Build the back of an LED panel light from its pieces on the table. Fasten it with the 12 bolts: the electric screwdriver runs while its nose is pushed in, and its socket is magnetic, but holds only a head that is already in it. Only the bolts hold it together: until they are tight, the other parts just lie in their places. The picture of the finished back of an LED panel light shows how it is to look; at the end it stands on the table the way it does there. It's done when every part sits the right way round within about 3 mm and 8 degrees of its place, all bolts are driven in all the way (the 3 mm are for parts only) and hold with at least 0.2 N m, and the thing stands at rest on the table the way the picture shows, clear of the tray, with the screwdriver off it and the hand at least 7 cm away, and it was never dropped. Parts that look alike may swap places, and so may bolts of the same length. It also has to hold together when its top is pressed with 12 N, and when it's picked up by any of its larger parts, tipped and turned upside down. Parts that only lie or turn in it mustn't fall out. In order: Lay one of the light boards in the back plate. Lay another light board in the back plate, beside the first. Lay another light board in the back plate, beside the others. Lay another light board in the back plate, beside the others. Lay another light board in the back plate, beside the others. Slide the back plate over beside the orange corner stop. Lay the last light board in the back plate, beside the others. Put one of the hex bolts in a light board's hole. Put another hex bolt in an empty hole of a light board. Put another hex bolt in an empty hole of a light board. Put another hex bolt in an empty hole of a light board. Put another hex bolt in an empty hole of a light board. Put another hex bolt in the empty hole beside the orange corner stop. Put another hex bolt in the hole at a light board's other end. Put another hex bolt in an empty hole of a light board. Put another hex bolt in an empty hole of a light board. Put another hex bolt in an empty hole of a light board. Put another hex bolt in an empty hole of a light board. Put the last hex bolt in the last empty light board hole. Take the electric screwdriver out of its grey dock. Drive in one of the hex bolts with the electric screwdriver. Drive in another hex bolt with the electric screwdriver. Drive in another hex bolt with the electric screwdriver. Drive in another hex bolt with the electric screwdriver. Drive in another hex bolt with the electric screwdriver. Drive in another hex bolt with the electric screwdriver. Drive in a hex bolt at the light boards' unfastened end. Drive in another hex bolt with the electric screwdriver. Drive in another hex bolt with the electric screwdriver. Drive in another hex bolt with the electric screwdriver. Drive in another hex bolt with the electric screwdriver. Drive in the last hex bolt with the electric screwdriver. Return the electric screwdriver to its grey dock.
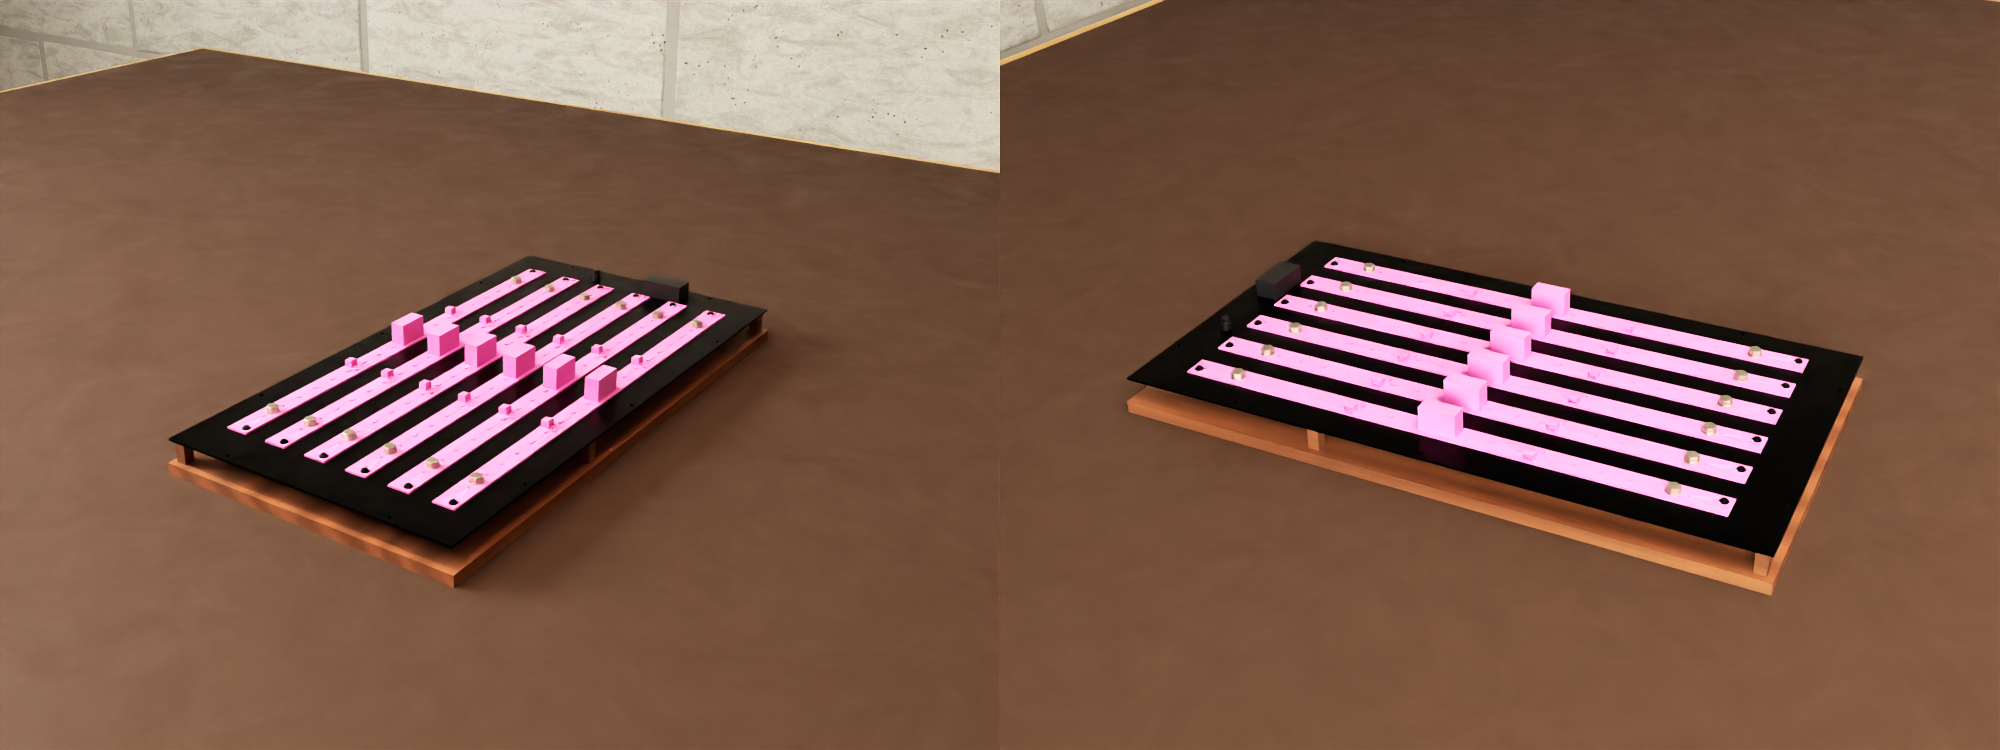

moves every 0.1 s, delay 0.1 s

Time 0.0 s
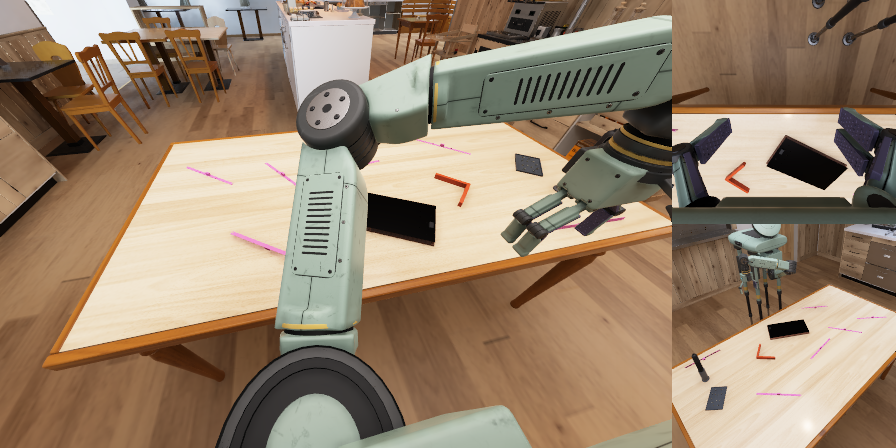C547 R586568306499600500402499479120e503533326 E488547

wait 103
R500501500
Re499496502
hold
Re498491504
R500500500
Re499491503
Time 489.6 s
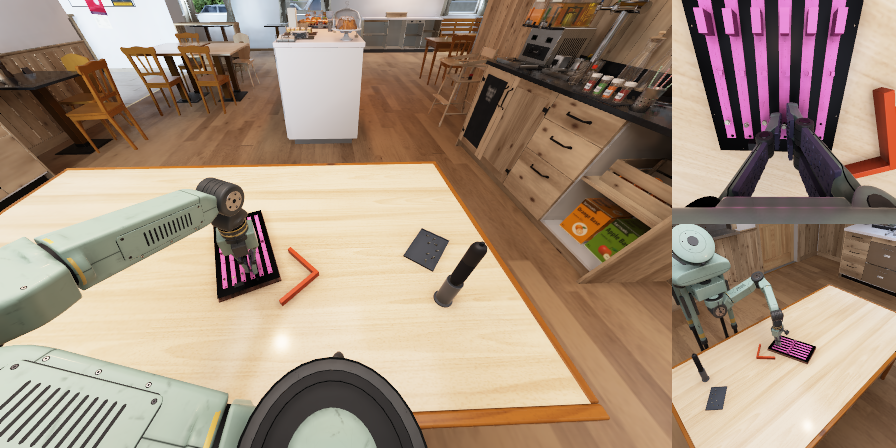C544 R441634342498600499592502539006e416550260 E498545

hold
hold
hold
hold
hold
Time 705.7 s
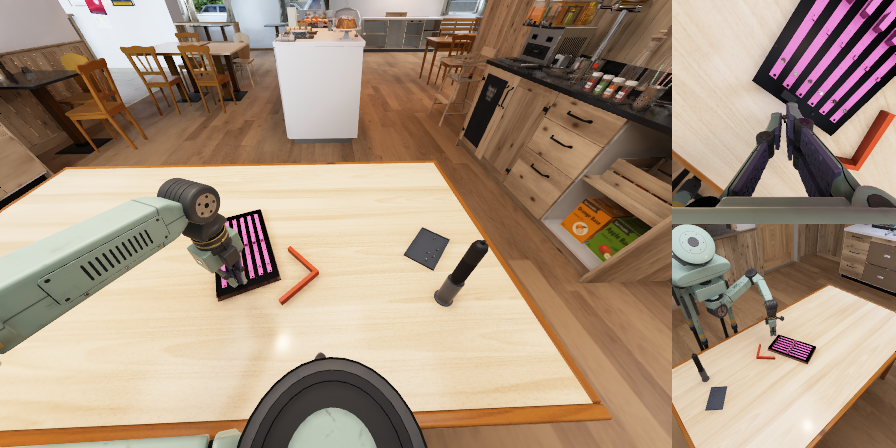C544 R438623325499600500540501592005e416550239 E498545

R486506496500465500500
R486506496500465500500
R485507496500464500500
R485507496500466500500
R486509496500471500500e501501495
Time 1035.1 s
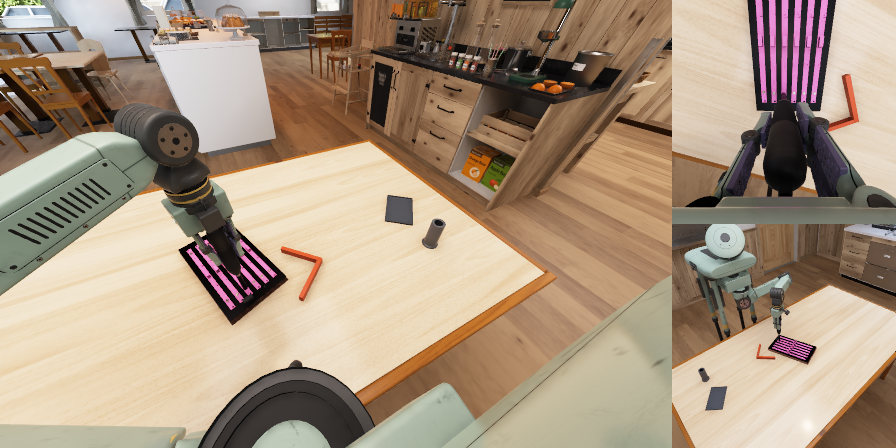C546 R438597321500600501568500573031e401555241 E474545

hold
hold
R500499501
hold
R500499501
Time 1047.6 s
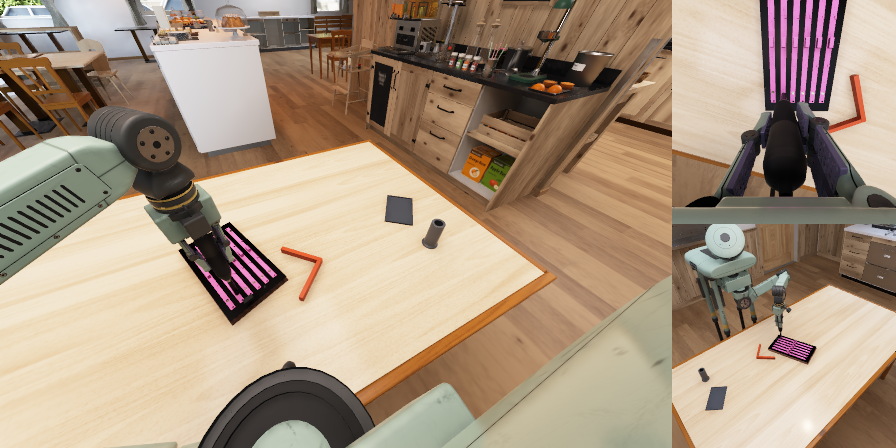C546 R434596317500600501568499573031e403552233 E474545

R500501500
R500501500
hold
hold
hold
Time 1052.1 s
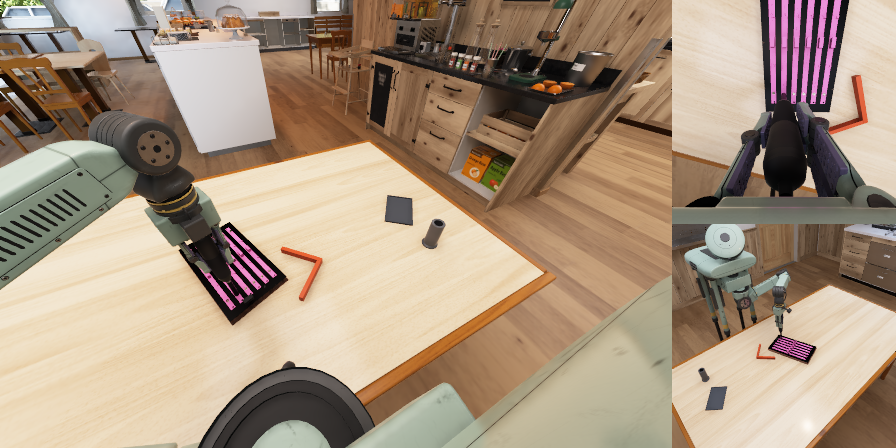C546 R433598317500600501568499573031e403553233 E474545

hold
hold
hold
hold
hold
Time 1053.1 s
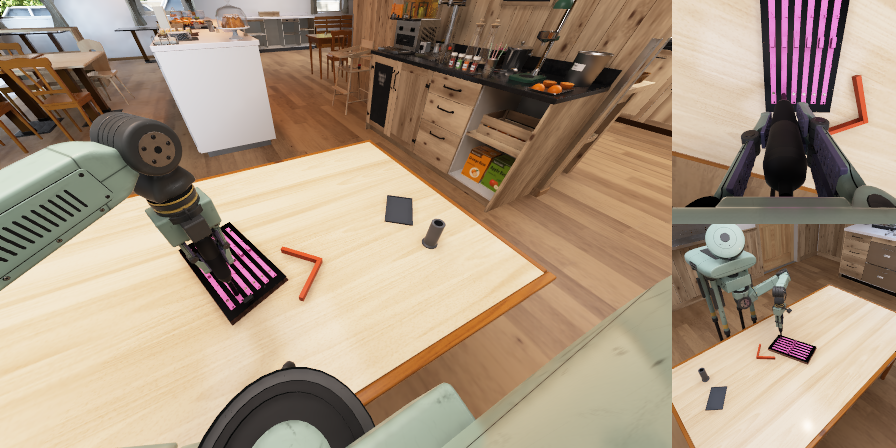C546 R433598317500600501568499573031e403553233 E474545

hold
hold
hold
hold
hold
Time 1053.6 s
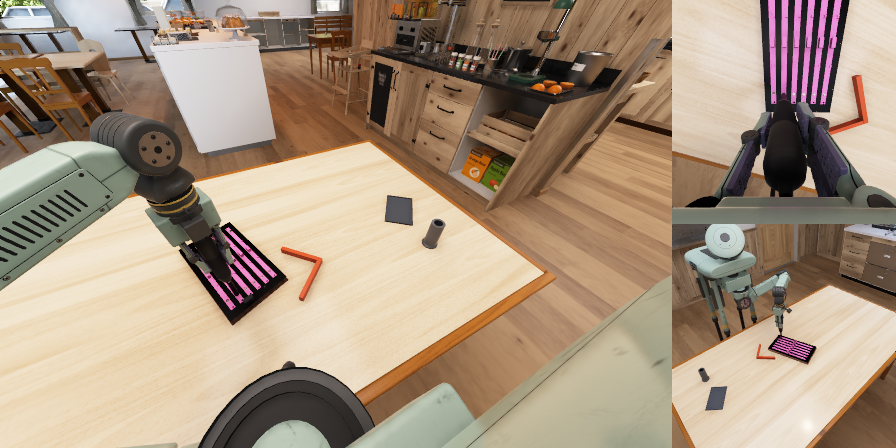C546 R433598317500600501568499573031e403553233 E474545

hold
hold
hold
hold
hold
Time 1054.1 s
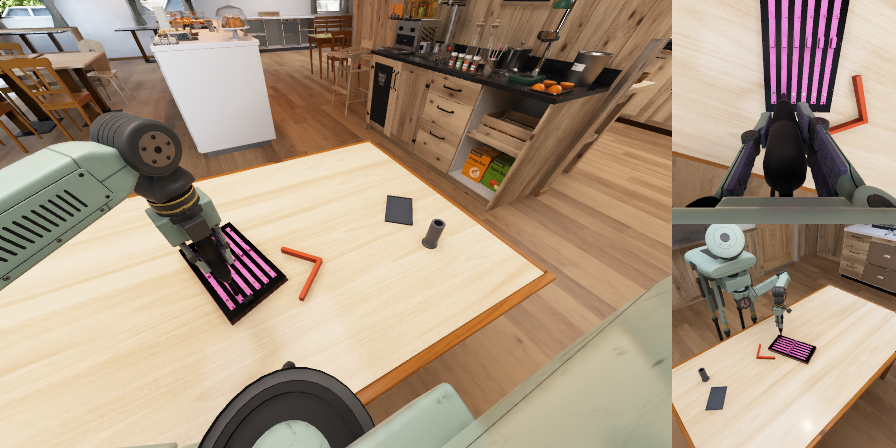C546 R433598317500600501568499573031e403553233 E474545

hold
hold
R500502500
R500500500
R500498500
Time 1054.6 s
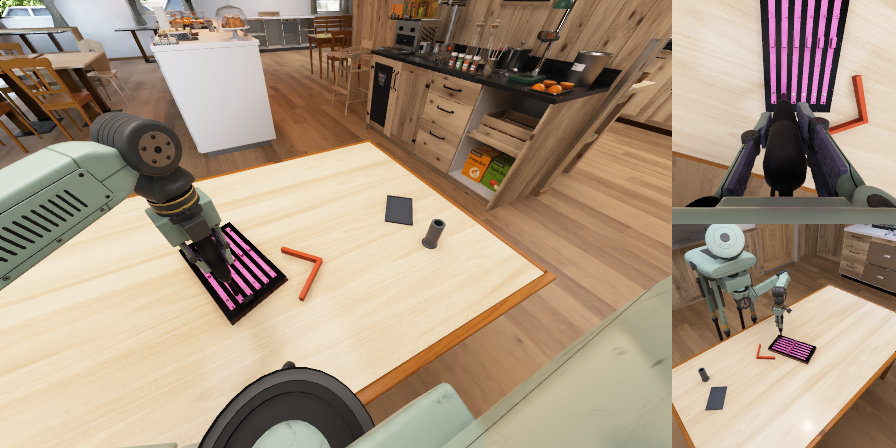C546 R433598317500600501568499573031e403552233 E474545

R502497499
R504496497
R506495495
R506496495
hold
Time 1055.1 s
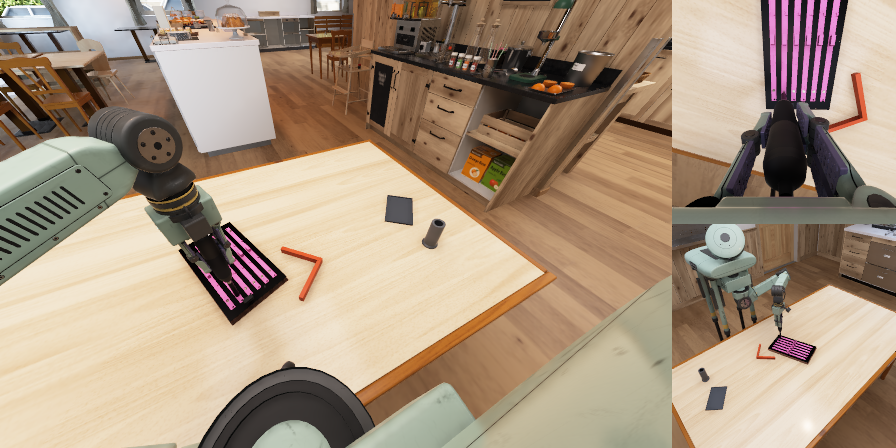C546 R435596315500600501568500573031e403551232 E474545

R501499499
hold
hold
hold
hold
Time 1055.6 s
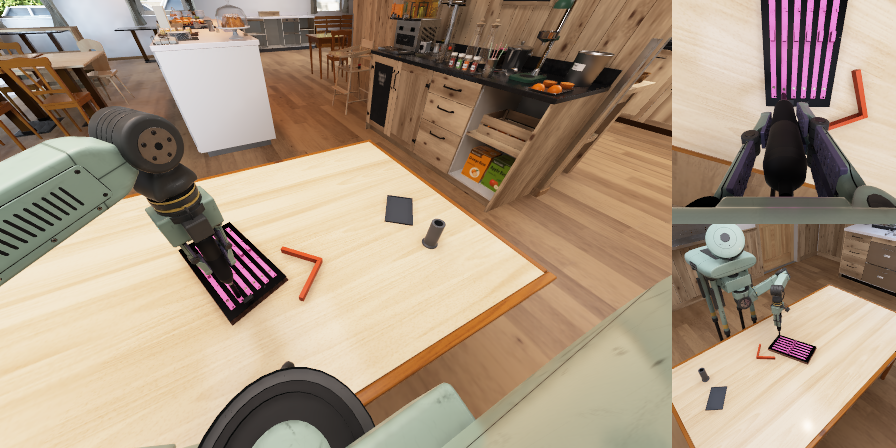C546 R436596315500600501568500573031e403551232 E474545

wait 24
R499499501
R498500502
R497500503
R496500503
R497499502
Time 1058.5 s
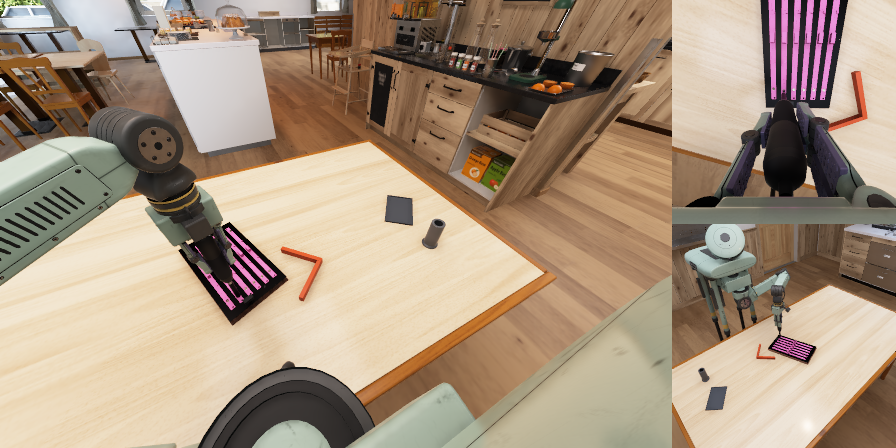C546 R435596316500600501568500573031e403551233 E474545

R498499502
hold
hold
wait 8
R500500500
hold
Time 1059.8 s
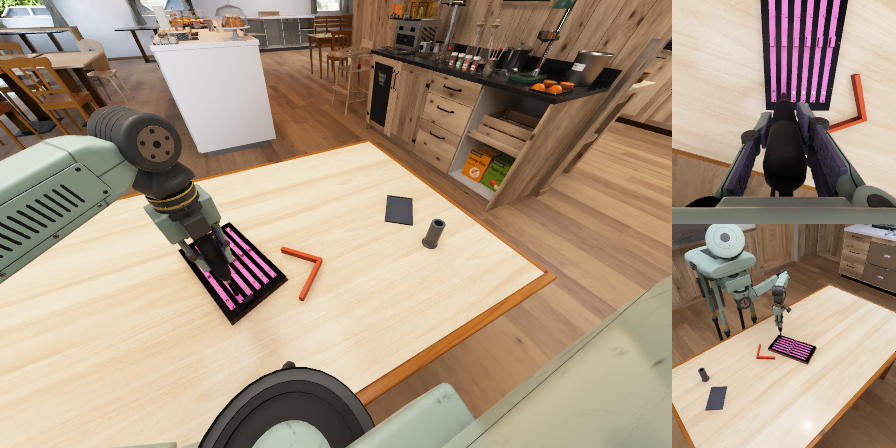C546 R434596317500600501568500573031e403551233 E474545

R500501500
hold
R500501500
R500501501
hold
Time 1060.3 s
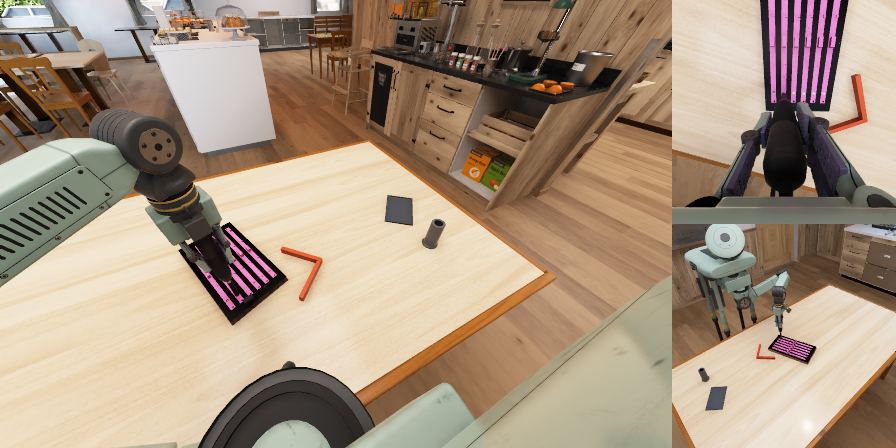C546 R434597317500600501568500573031e403552233 E474545

hold
hold
hold
hold
hold
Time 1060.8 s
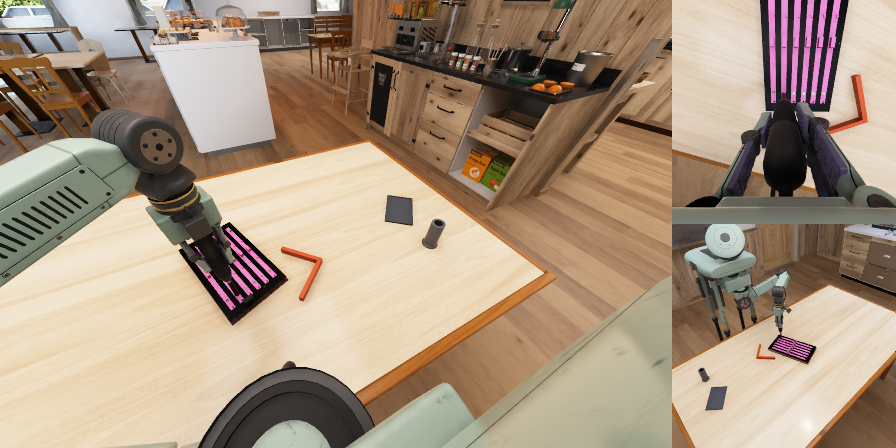C546 R434597317500600501568500573031e403552234 E474545

hold
hold
hold
hold
hold
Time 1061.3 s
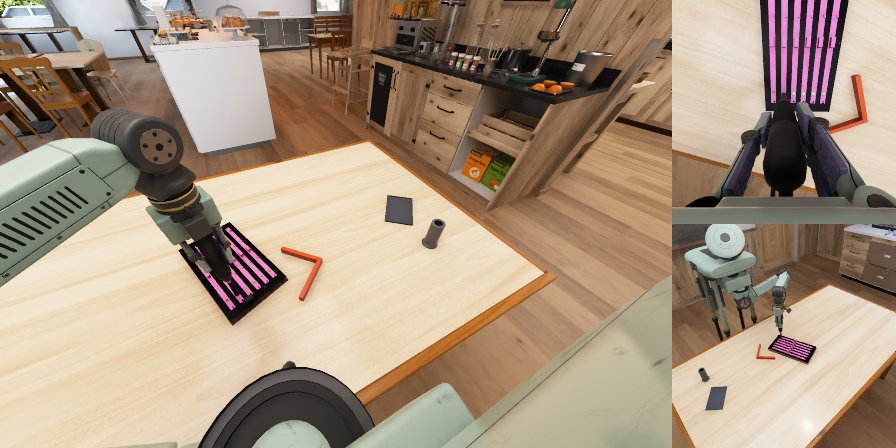C546 R434597317500600501568500573031e403552234 E474545

hold
R500499499
hold
R499499500
hold
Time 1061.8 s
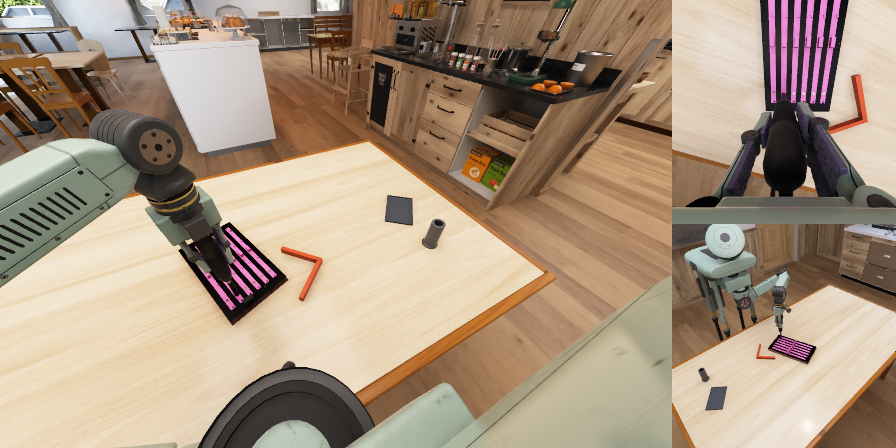C546 R434597317500600501568500573031e403552233 E474545

R499499500
R499499500
hold
R499499501
hold
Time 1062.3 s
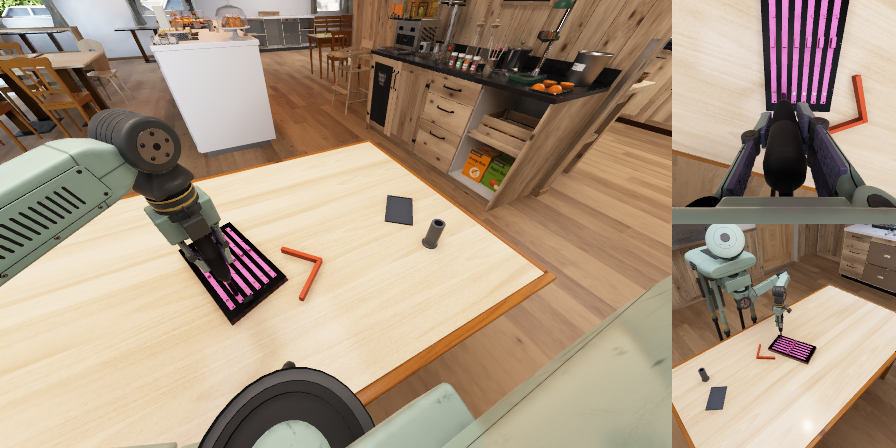C546 R433597317500600500568500573031e403552233 E474545

hold
hold
hold
R500500500
R501500500
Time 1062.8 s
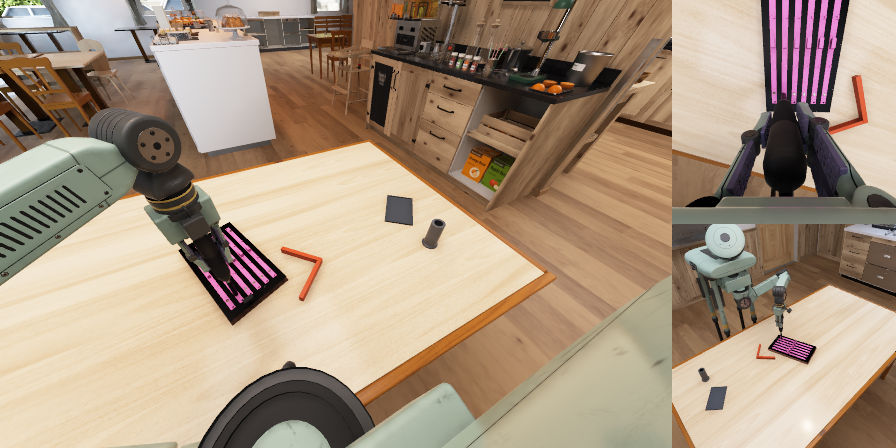C546 R433597317500600500568500573031e403552234 E474545

R501501500
R500501500
hold
hold
hold
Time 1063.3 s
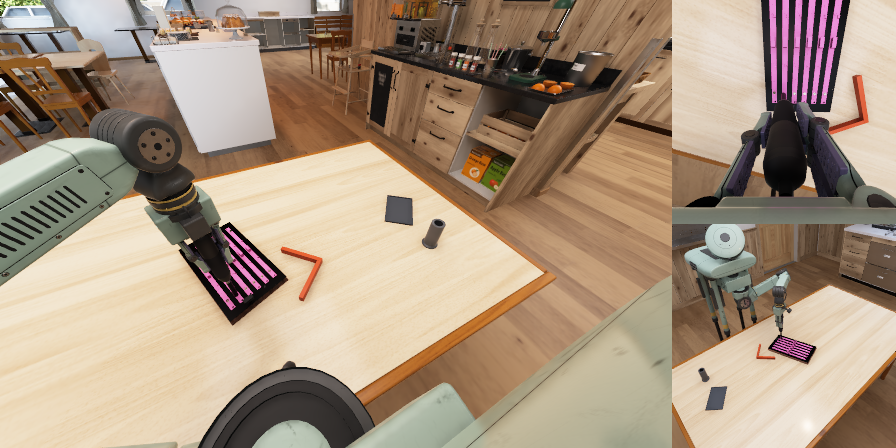C546 R433597317500600500568500573031e403552234 E474545

hold
hold
hold
hold
hold
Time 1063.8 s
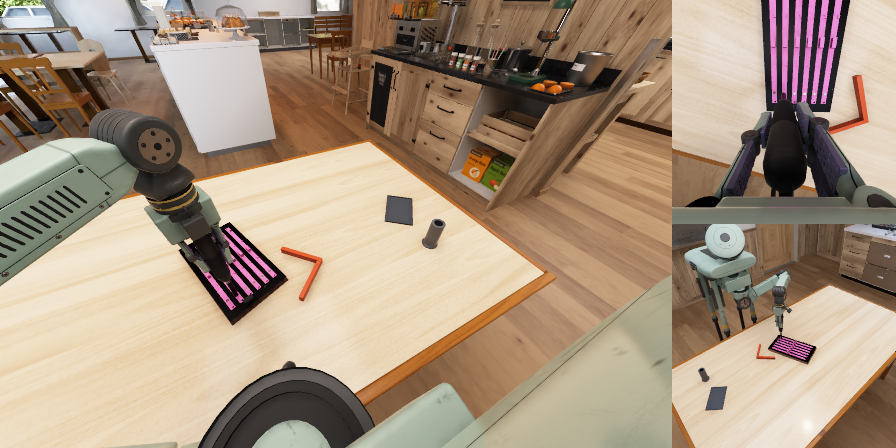C546 R433597317500600500568500573031e403552234 E474545

hold
hold
R499500499
hold
hold
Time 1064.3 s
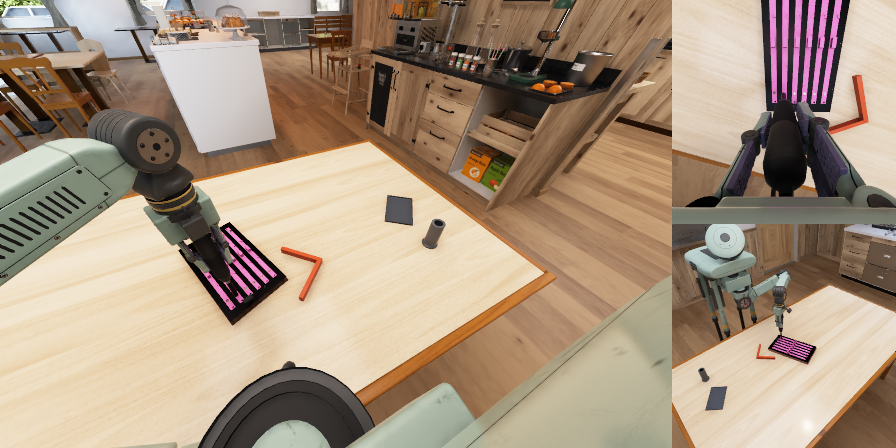C546 R433597317500600501568499573031e403552233 E474545

R500499500
hold
R500499501
hold
R500499501
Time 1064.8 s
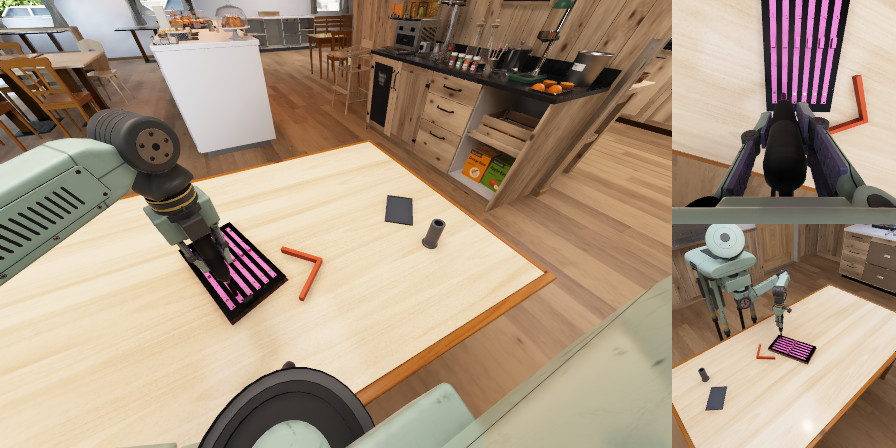C546 R433597317500600500568500573031e403552233 E474545

R500500501
R500500501
R500500502
hold
hold
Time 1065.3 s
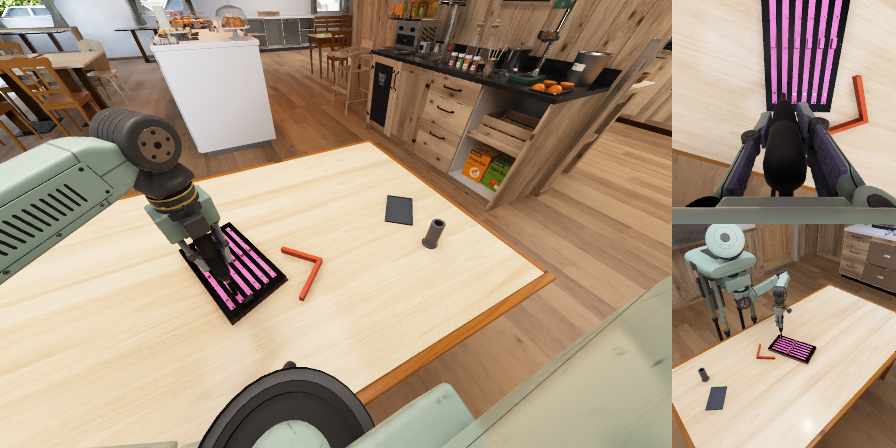C546 R433597318500600500568500573031e403552234 E474545

hold
R500501500
hold
hold
hold
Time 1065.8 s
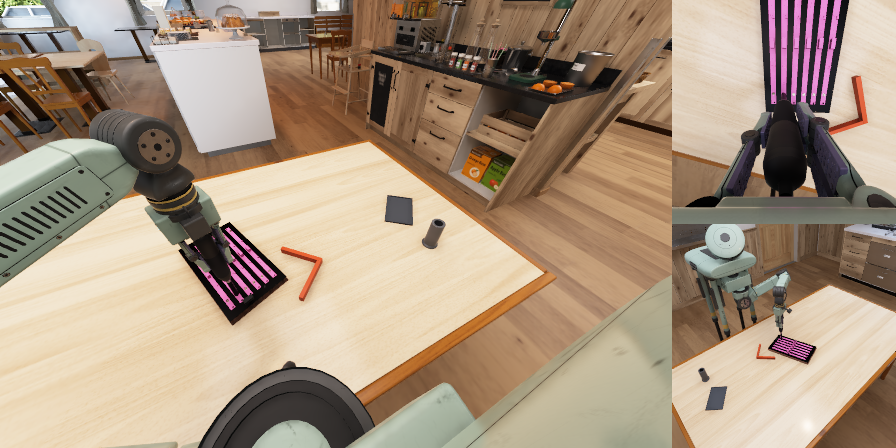C546 R433597317500600500568500573031e403552234 E474545

hold
hold
hold
hold
hold
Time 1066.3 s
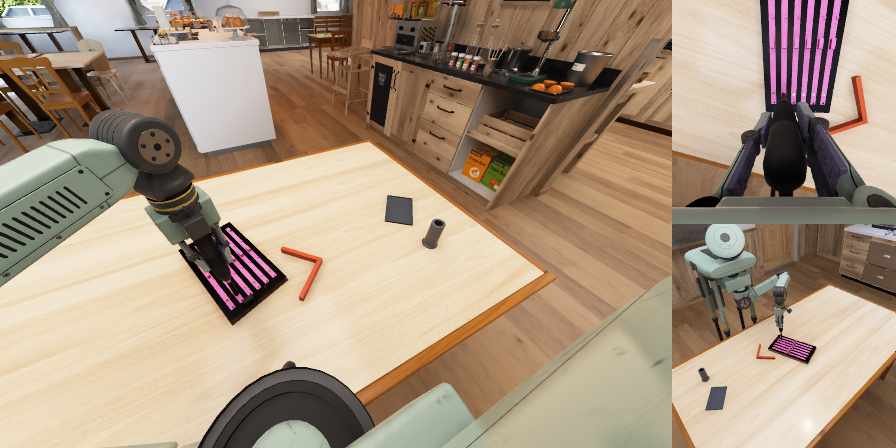C546 R433598317500600500568500573031e403552234 E474545

hold
hold
hold
hold
R500499499
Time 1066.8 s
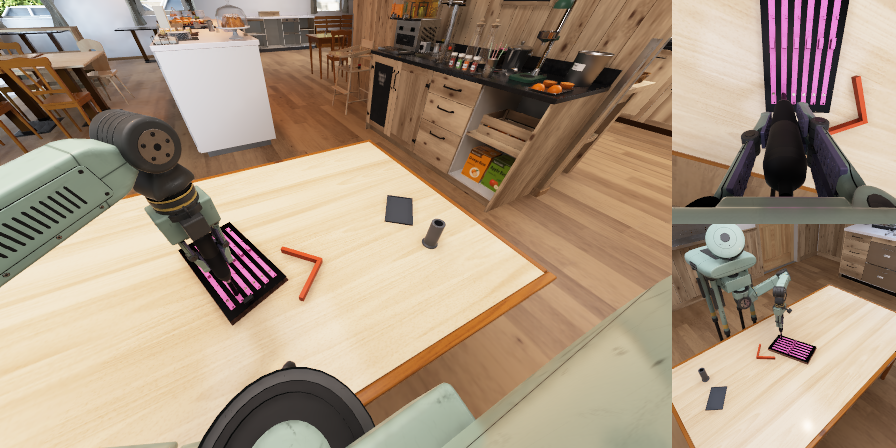C546 R433598317500600500568500573031e403552234 E474545

hold
hold
R501500500
R501502500
R500503500
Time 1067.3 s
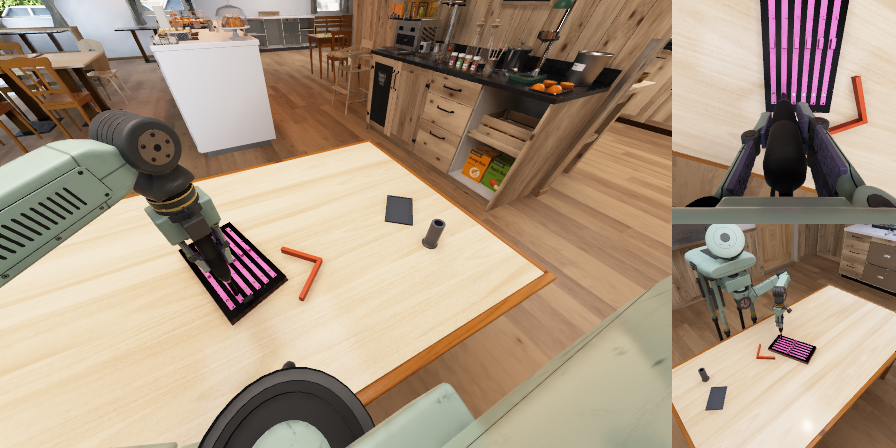C546 R433598317500600501568500573031e403552233 E474545

R500505500
R500505500
R500505499
hold
R500504500
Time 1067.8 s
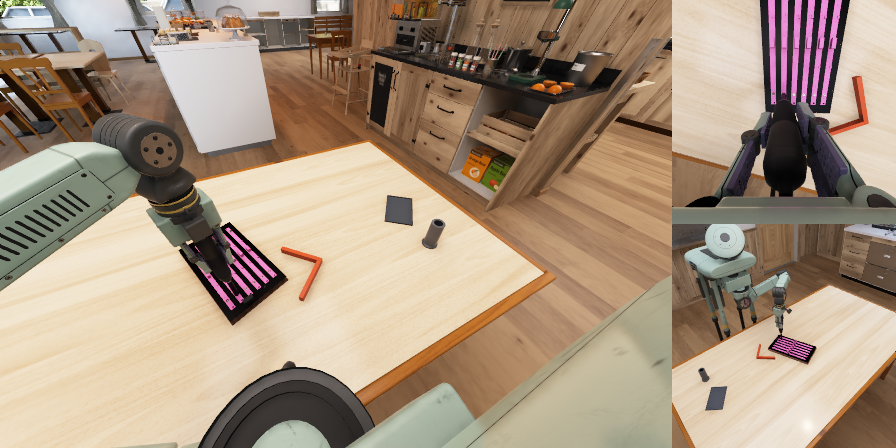C546 R433598317500600501568499573031e403553233 E474545

R500504500
hold
hold
R500504500
hold
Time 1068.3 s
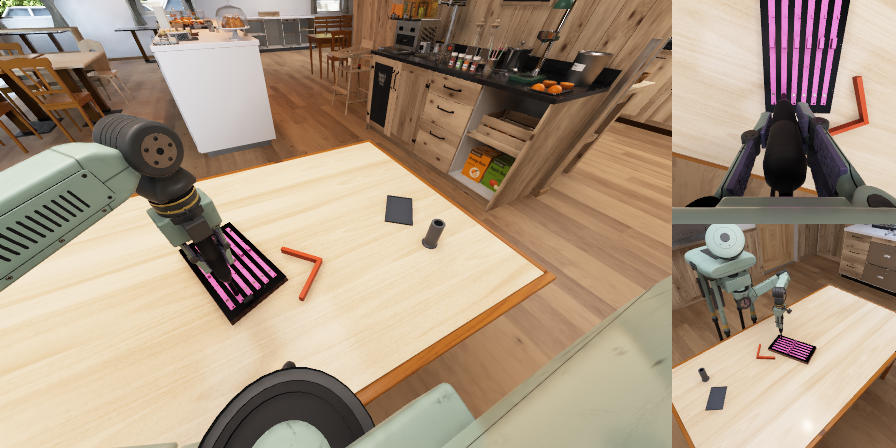C546 R433599317500600501568500573031e403552234 E474545

hold
R500504499
hold
R500505499
hold
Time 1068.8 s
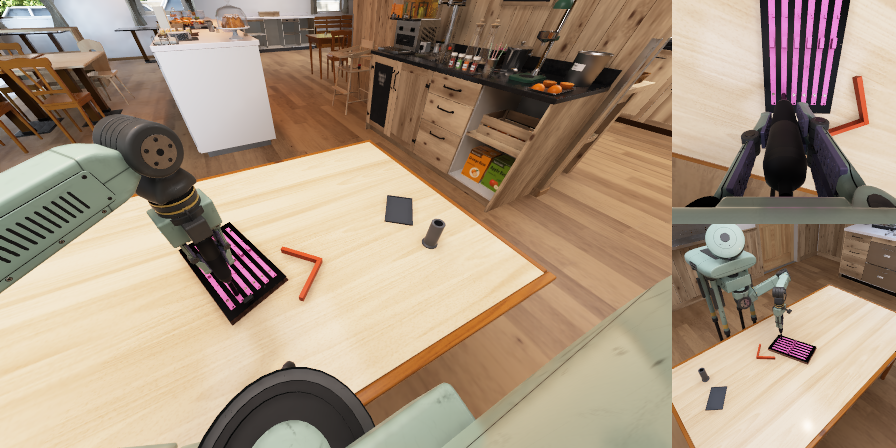C546 R433599317500600501568499573031e403553233 E474545

R499504500
hold
R500504500
R501505500
hold
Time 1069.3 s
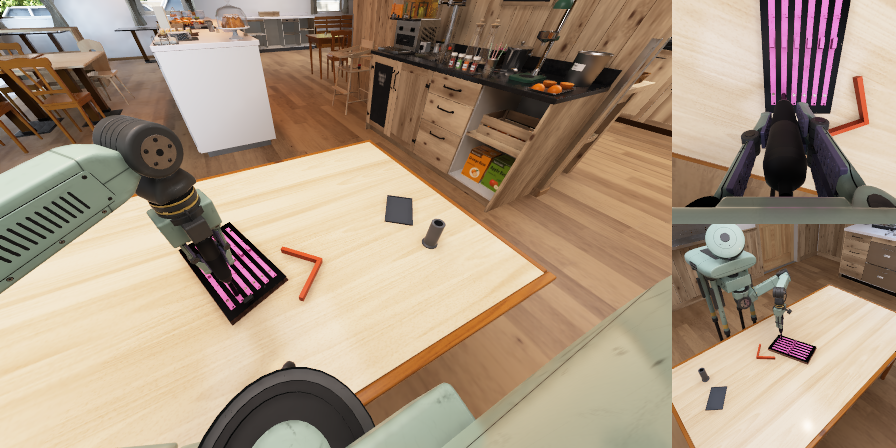C546 R433599317500600501568500573031e402553234 E474545

hold
hold
hold
hold
hold
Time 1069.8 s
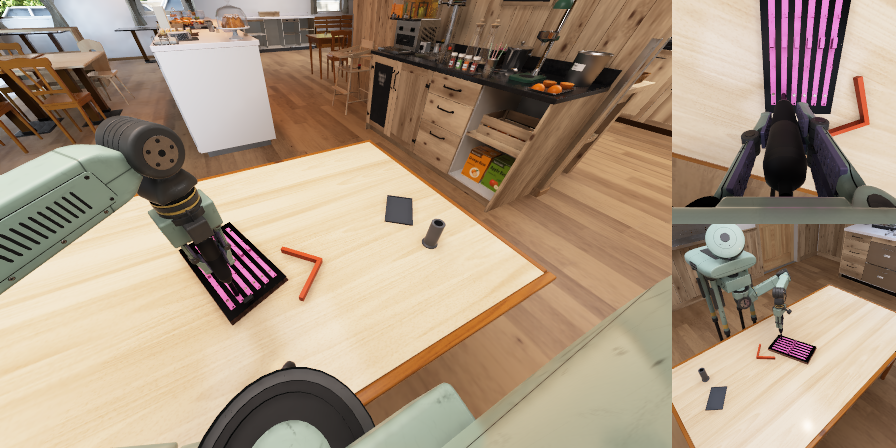C546 R433599317500600501568500573031e403553234 E474545

hold
R500504500
hold
hold
hold
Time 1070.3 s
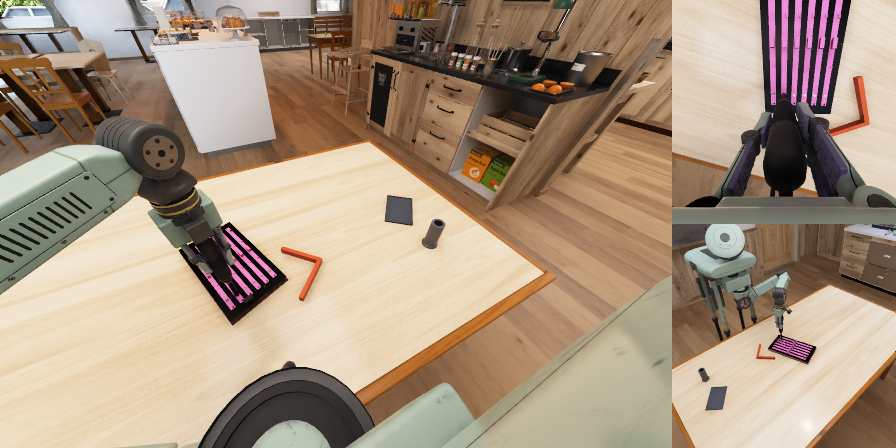C546 R433599317500600501568500573031e402553234 E474545

hold
hold
hold
hold
R500503499
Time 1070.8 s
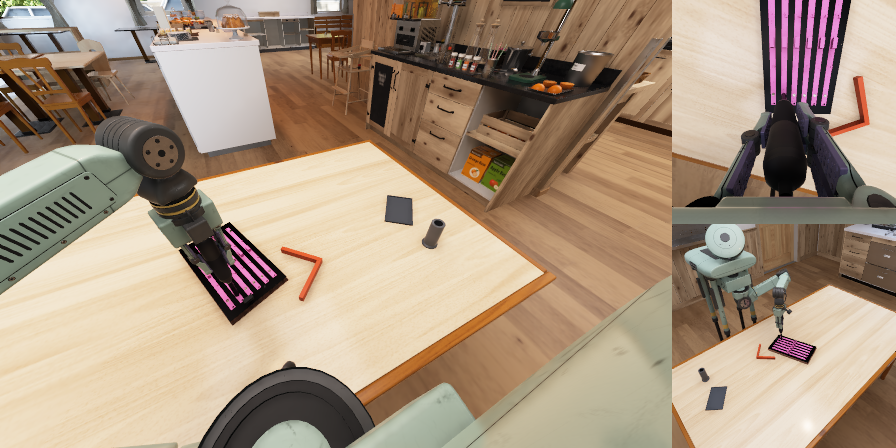C546 R433599317500600501568500573031e402553234 E474545

R500502499
R499501498501500499500
R497499496502500498500
R493501492506500495500
R488503486510500491500
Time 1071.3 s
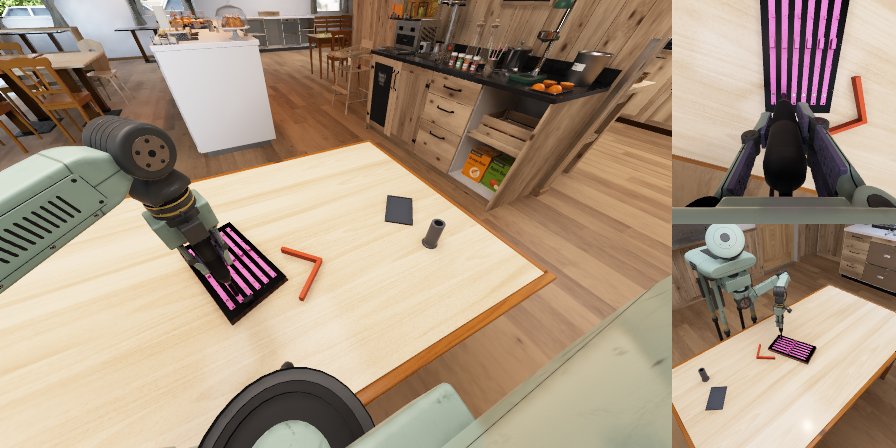C546 R432599316503600505568494573031e402556228 E474545

R484504483513501488500
R483505483513501487500
R484507484513500488500
R485508484512500489500
R489505487509500492500
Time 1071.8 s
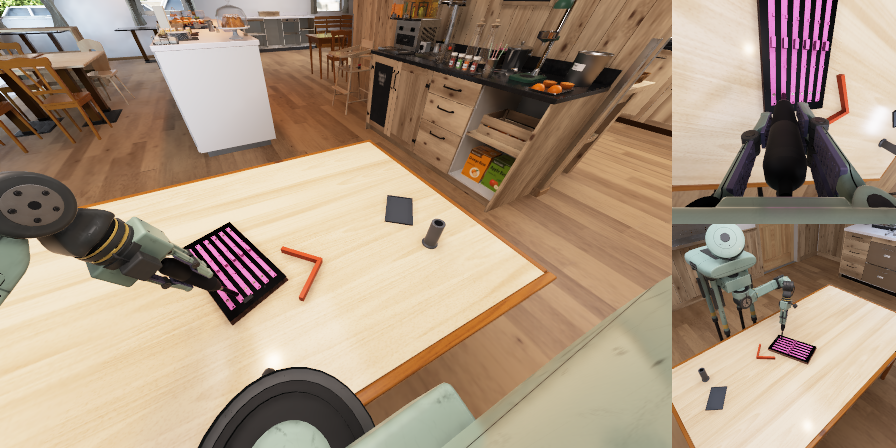C546 R423601307526592529563461567031e405579206 E474545

R494499492
R503493499495500504500
R511489506489500510500
R517489510485500514500
R520491512483500516500
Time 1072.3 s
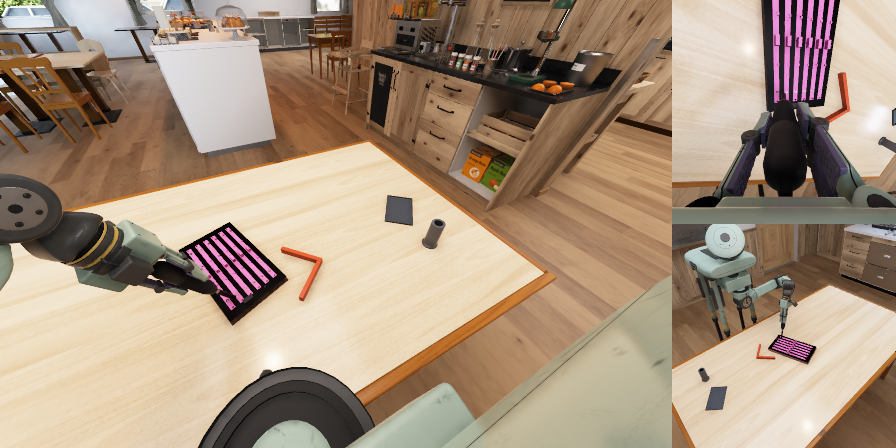C546 R426598307516597519566475571031e404568211 E474545

R518494511485500514500
R513496508489500510500
R507498504494500506500
hold
hold
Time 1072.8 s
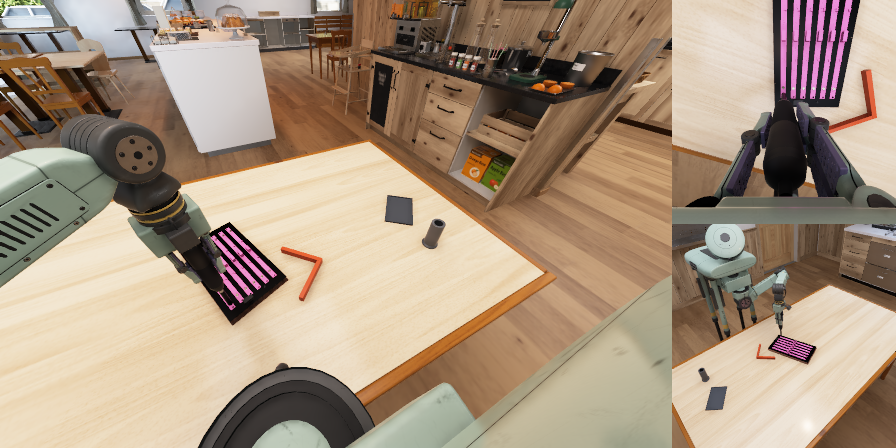C546 R432596311499600501568500573031e404551226 E474545

hold
hold
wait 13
R499498501
R497498503
R495499504
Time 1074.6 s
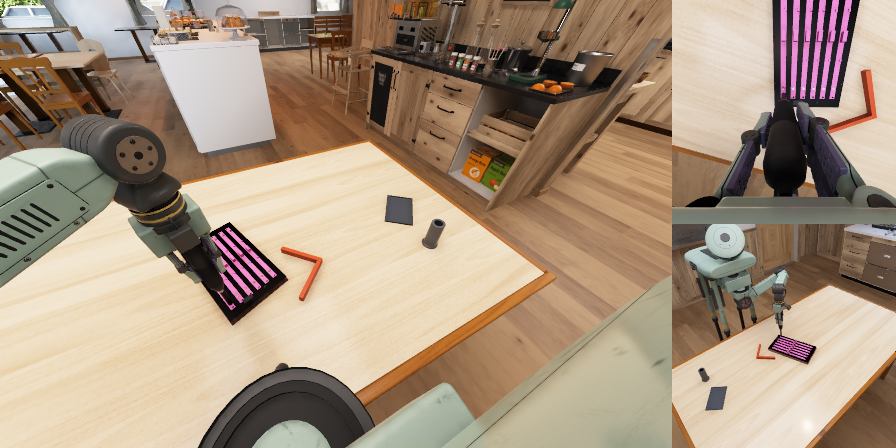C546 R431596311500600501568499573031e404552226 E474545

R494500504
R494500503
R495500503
hold
R499499501
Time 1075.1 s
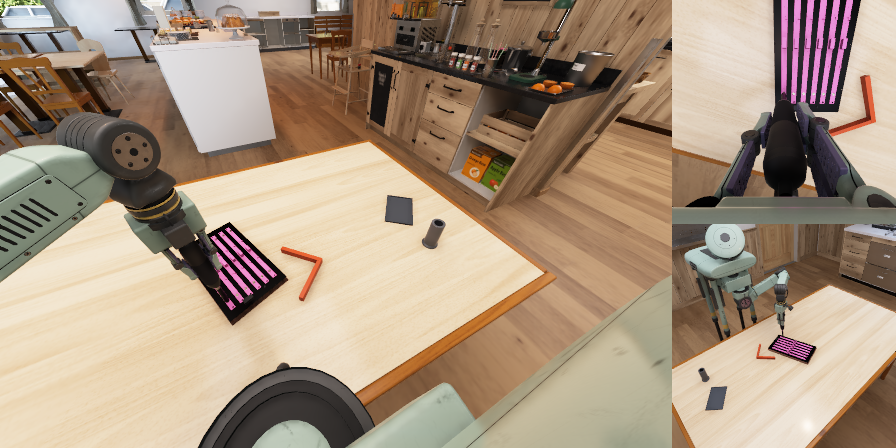C546 R429597313500600501568499573031e404552227 E474545

hold
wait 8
R500499499
hold
R499499500
R499500501
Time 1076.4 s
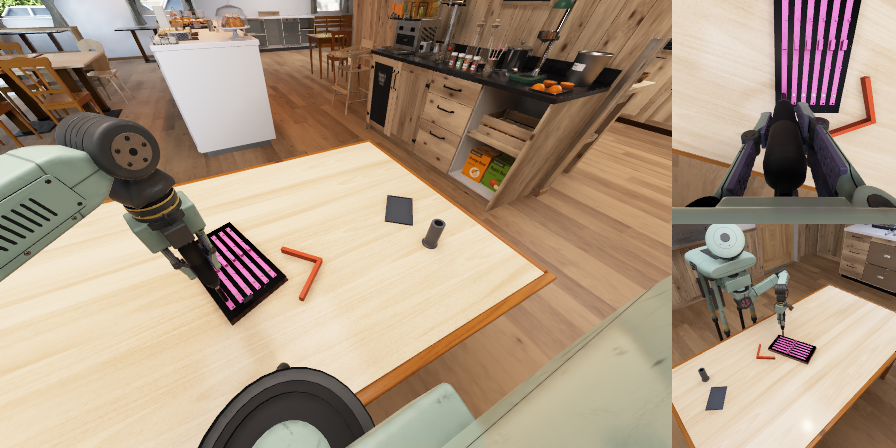C546 R428597313500600501568499573031e404552227 E474545

hold
R501500500
hold
hold
hold
